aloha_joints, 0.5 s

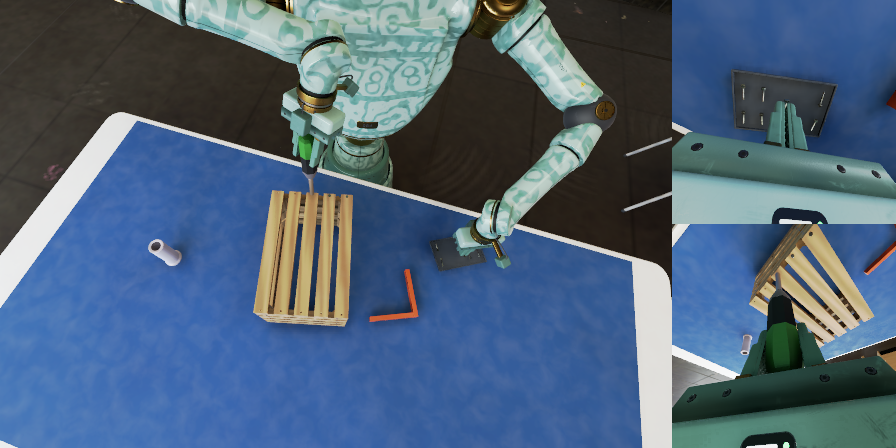R joints 136 31 -114 130 130 -94 154, 374 -145 360, 24 -17 -95, 58 82 0, 34. L joints 68 51 -92 94 -135 78 35, 459 294 48, 5 1 -100, 15 -99 0, 2. Torso joints 359. Base. Camera 766 -79 910, -40 0 -92, -4 100 2
[1.178, 0.889, -1.601, 1.633, -2.360, 1.366, 0.604, 0.01, 2.366, 0.545, -1.987, 2.266, 2.261, -1.641, 2.691, 0.31, 0.359, 0.000, 0.000, 0.000]

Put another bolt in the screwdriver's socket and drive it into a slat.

[1.215, 0.981, -1.622, 1.820, -2.450, 1.264, 0.440, 0.00, 2.359, 0.544, -1.991, 2.268, 2.247, -1.636, 2.697, 0.22, 0.359, 0.000, 0.000, 0.000]
